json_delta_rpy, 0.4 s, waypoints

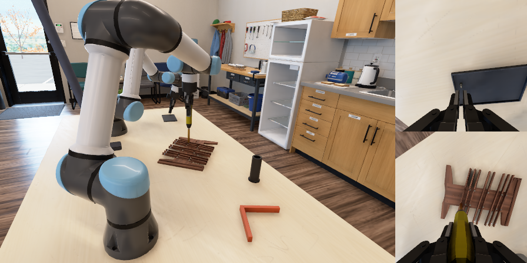R 423 99 196, 0 -1 -100, -50 -87 1, 28. L 474 635 47, -26 7 -96, -26 -96 0, 6. Camera 39 -926 521, 36 85 -37, 92 -38 3

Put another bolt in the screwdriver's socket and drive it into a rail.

{"right": {"position": {"x": -0.1, "y": -0.1, "z": -4.1}, "rotation": {"roll": 0.2, "pitch": -0.1, "yaw": 0.0}, "grip": 0.22}, "left": {"position": {"x": 0.1, "y": 0.0, "z": -0.1}, "rotation": {"roll": -0.1, "pitch": 0.2, "yaw": -0.4}, "grip": 0.09}}
